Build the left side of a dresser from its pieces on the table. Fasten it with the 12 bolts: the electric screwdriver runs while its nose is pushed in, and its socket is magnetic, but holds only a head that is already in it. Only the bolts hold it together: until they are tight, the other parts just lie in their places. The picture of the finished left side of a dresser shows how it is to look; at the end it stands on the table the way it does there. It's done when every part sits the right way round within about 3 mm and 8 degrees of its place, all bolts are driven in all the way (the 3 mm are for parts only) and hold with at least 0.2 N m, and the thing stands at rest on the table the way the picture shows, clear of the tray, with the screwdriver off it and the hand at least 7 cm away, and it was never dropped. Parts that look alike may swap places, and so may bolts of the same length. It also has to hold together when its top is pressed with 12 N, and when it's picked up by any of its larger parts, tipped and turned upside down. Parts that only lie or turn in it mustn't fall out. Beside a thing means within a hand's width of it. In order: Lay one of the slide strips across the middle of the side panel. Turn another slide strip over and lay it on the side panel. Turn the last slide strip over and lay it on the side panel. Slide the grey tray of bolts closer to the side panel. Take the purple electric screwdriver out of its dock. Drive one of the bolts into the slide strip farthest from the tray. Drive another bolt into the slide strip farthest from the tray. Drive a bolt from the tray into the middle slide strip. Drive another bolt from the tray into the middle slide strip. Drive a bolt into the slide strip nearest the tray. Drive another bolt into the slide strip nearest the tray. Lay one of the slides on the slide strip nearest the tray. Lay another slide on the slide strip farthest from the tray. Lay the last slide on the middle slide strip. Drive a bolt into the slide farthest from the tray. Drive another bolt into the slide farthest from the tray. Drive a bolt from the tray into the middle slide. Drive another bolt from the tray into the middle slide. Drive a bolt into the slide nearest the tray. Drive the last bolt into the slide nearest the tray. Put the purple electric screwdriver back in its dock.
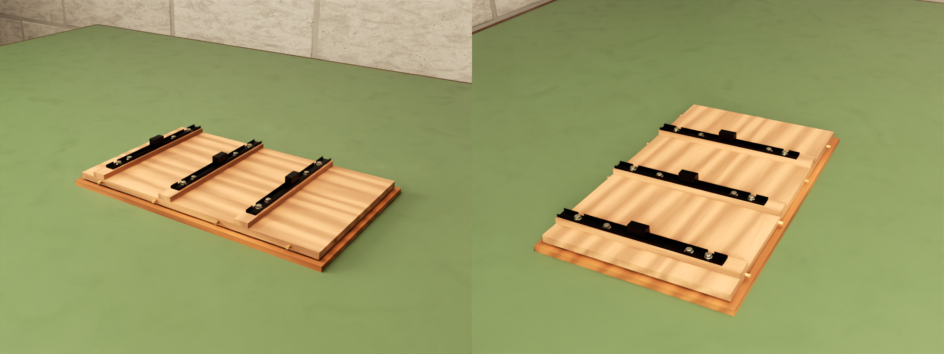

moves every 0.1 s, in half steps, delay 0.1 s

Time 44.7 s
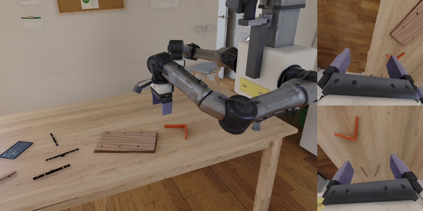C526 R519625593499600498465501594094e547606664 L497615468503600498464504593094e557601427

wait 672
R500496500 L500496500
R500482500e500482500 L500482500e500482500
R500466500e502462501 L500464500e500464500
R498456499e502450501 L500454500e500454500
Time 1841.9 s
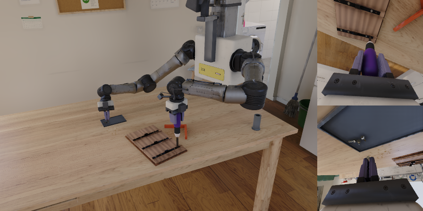C526 R410683579509583444599500515002e470656656 L512654509498600496579504561034e590609485

hold
hold
hold
hold
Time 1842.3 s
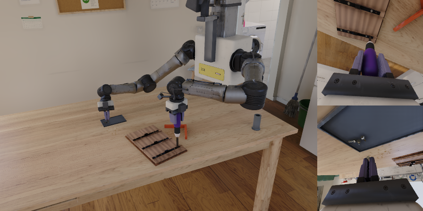C526 R410683579509583444599500515002e470656656 L512654509498600496579504561034e590609485

hold
hold
hold
hold
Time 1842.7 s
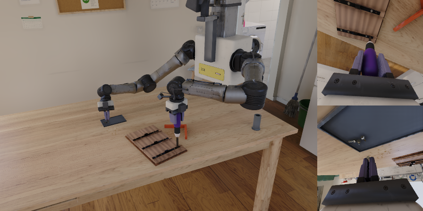C526 R410683579509583444599500515002e470656656 L512654509498600496579504561034e590609485

hold
hold
hold
R500498500 L502508501
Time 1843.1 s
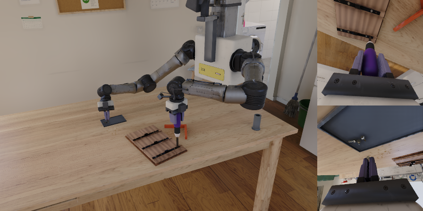C526 R410683579509583444599500515002e470656656 L512654509498600496579504561034e590609485

R502492501502500501500 L500506500
R504486501502496507500 L502504501
R507480498505492514500 L502502501
R512476497508490519500 L503502502
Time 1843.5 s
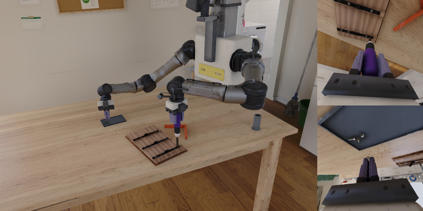C526 R410681579507584446598503517002e469656657 L512654509498600496579504561034e590609485

R516472495510486526500 L504502501499500502500
R519472495512484530500 L511504506496500505500
R521474493512482530500 L517504511493500509500
R522474494512482530500 L522506514489500514500
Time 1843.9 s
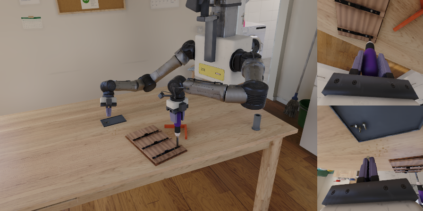C526 R414675577495588453594520528002e469656660 L513653510495600494579508561034e593609484

R524472496512482530500 L526506518488500519500
R524472496512484530500 L530506521487500520500
R522474494512484530500 L531508522486500522500
R521476493514482531500 L530508521488500519500
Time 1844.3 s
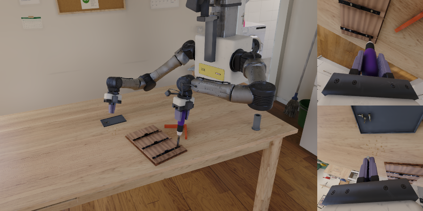C526 R419670576480589459583537542002e468655663 L519653514480597484576526559034e601610482

R521476493514482531500 L525508517491500515500
R521478493512482530500 L519504512493500509500
R519480495512482530500 L512498507496500505500
R518482496511484531500e493490512 L508490503499500502500
